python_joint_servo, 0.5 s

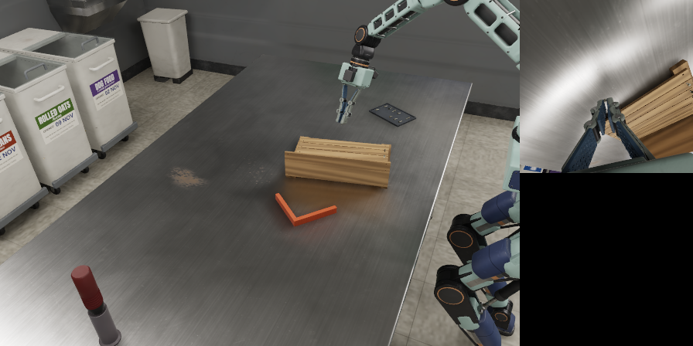R joints 22 51 2 79 29 54 68, 620 -100 62, 13 39 -91, -95 30 -1, 6. Torso joints 306. Base. Camera 192 1237 859, 41 -70 -59, -88 -46 -6
arm.servo_j([0.383, 0.896, 0.030, 1.384, 0.507, 0.939, 1.190])
arm.gripper.move(0.006)
torso.move(0.306)
base.move(0.000, 0.000, 0.000)

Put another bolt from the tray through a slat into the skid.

arm.servo_j([-0.033, 0.943, -0.157, 1.197, 0.258, 0.994, 1.551])
arm.gripper.move(0.000)
